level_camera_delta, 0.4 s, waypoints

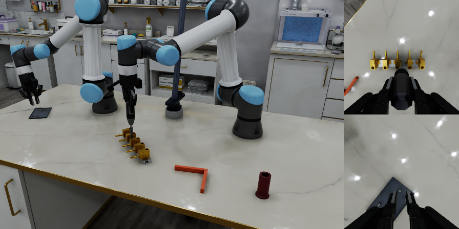R -749 571 1517, 21 96 -18, -67 1 -74, 19. L -178 472 1181, 0 100 0, -44 0 90, 34. Camera 674, 0 39 92, 100 -1 0

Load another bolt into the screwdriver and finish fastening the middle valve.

R503543505502494503500 L500506500500500500466
